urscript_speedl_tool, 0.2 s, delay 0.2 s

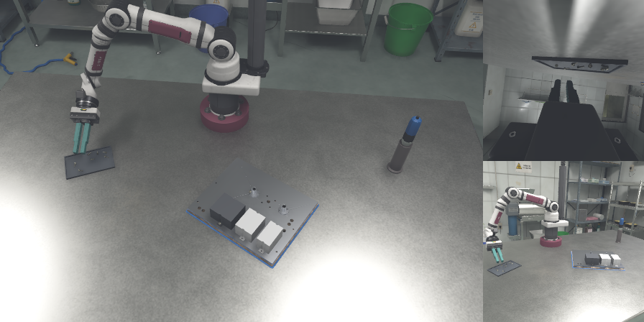R -503 917 839, -3 39 -92, 100 4 -1, 11. Camera 965, 0 76 65, 100 0 0

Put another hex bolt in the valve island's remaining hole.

speedl(in_tool([0.022, -0.013, 0.029, 0.02, -0.01, 0.03]), a=5)
rq_move(219)
